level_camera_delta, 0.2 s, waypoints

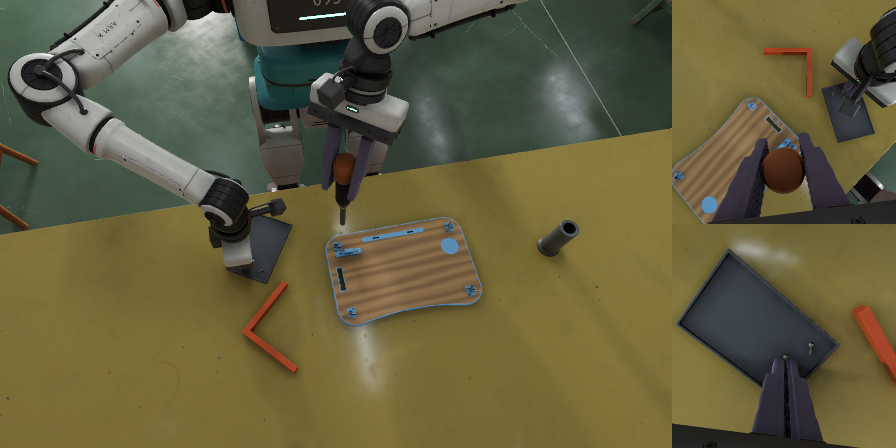R -194 854 326, -7 100 -1, 21 0 -98, 2. L 9 590 356, -16 93 -32, -90 0 44, 34. Base. Camera 871, 0 90 44, 100 0 0

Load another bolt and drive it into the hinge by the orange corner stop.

R503491501501500497498 L500499500500500500490 B500500500
